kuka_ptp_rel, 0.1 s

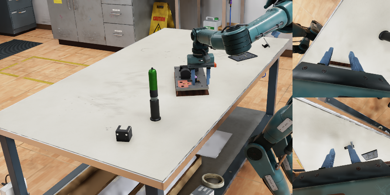R joints 52 82 -98 40 -22 61 76, 326 -692 68, 39 28 -88, -58 81 0, 41. L joints 63 74 -78 118 -104 81 -16, 368 328 132, 0 0 -100, 87 49 -1, 50. Torso joints 423. Base. Camera -278 1709 776, 51 -75 -42, -84 -53 -7

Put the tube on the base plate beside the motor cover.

R: PTP_REL {A1 0.02, A2 -0.18, A3 -0.01, A4 -0.24, A5 -0.05, A6 0.09, A7 0.05}
L: PTP_REL {A1 0.01, A2 -0.14, A3 -0.01, A4 -0.19, A5 0.02, A6 0.04, A7 -0.06}
SET_base({forward 0.0, left 9.8, turn_left -0.07})
